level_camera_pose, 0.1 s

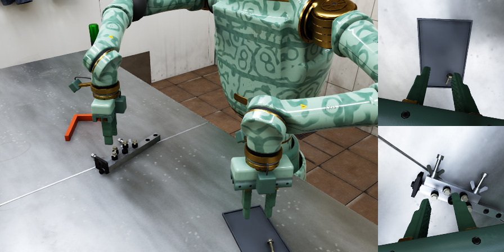R -207 524 830, -2 100 2, 7 -1 100, 34. L 139 541 566, 1 100 -5, 100 0 9, 34. Base. Camera 613, 0 51 86, 100 0 0
R448631458498600502507499600034 L535635392501600495600500509034 B500500500

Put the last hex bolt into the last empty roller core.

R449633455500600501477499597032 L541639387501599485600499504034
